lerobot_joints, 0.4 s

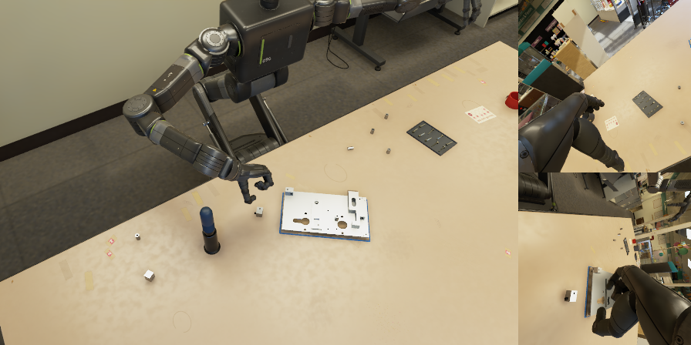R joints 71 69 -55 89 119 -72 -103, 527 -337 98, 48 13 -87, -27 96 -1, 22, tips 17 21 106, 17 72 107, 7 43 75, -10 40 66, -22 39 60. L joints 95 72 -26 96 80 -115 14, 415 468 368, 0 0 -100, -100 0 0, 96, tips 15 12 123, 21 -106 124, 4 -106 125, -13 -107 122, -28 -104 102. Torso joints 181. Base. Camera 1122 -729 1057, -54 35 -77, 54 84 0
{"right_j1.pos": 70.8, "right_j2.pos": 69.2, "right_j3.pos": -54.9, "right_j4.pos": 89.1, "right_j5.pos": 118.6, "right_j6.pos": -72.0, "right_j7.pos": -103.1, "right_grip.pos": 23, "right_thumb_x.pos": 17.1, "right_thumb_y.pos": 21.0, "right_thumb_z.pos": 106.2, "right_index_x.pos": 16.9, "right_index_y.pos": 72.0, "right_index_z.pos": 107.2, "right_middle_x.pos": 6.6, "right_middle_y.pos": 43.4, "right_middle_z.pos": 74.5, "right_ring_x.pos": -9.9, "right_ring_y.pos": 39.9, "right_ring_z.pos": 66.2, "right_little_x.pos": -21.6, "right_little_y.pos": 39.0, "right_little_z.pos": 59.8, "left_j1.pos": 94.8, "left_j2.pos": 72.3, "left_j3.pos": -25.6, "left_j4.pos": 95.7, "left_j5.pos": 79.8, "left_j6.pos": -114.7, "left_j7.pos": 14.4, "left_grip.pos": 100, "left_thumb_x.pos": 15.1, "left_thumb_y.pos": 12.0, "left_thumb_z.pos": 123.1, "left_index_x.pos": 21.1, "left_index_y.pos": -105.7, "left_index_z.pos": 124.2, "left_middle_x.pos": 4.0, "left_middle_y.pos": -106.2, "left_middle_z.pos": 125.3, "left_ring_x.pos": -12.6, "left_ring_y.pos": -106.9, "left_ring_z.pos": 121.5, "left_little_x.pos": -28.1, "left_little_y.pos": -104.4, "left_little_z.pos": 102.2, "t1.pos": 181.4, "forward.pos": 0.0, "left.pos": 0.0, "turn_left.pos": 0.0}

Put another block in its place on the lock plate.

{"right_j1.pos": 75.1, "right_j2.pos": 60.4, "right_j3.pos": -56.0, "right_j4.pos": 76.6, "right_j5.pos": 118.1, "right_j6.pos": -90.3, "right_j7.pos": -115.1, "right_grip.pos": 23, "right_thumb_x.pos": 17.0, "right_thumb_y.pos": 21.0, "right_thumb_z.pos": 106.2, "right_index_x.pos": 16.9, "right_index_y.pos": 72.1, "right_index_z.pos": 107.2, "right_middle_x.pos": 6.6, "right_middle_y.pos": 43.4, "right_middle_z.pos": 74.6, "right_ring_x.pos": -10.0, "right_ring_y.pos": 40.0, "right_ring_z.pos": 65.5, "right_little_x.pos": -21.4, "right_little_y.pos": 39.0, "right_little_z.pos": 59.8, "left_j1.pos": 94.8, "left_j2.pos": 72.3, "left_j3.pos": -25.6, "left_j4.pos": 95.6, "left_j5.pos": 79.8, "left_j6.pos": -114.8, "left_j7.pos": 14.4, "left_grip.pos": 100, "left_thumb_x.pos": 15.0, "left_thumb_y.pos": 12.0, "left_thumb_z.pos": 123.1, "left_index_x.pos": 21.1, "left_index_y.pos": -105.7, "left_index_z.pos": 124.2, "left_middle_x.pos": 4.0, "left_middle_y.pos": -106.2, "left_middle_z.pos": 125.3, "left_ring_x.pos": -12.6, "left_ring_y.pos": -106.9, "left_ring_z.pos": 121.5, "left_little_x.pos": -28.1, "left_little_y.pos": -104.4, "left_little_z.pos": 102.2, "t1.pos": 181.4, "forward.pos": 0.0, "left.pos": 0.1, "turn_left.pos": 0.0}
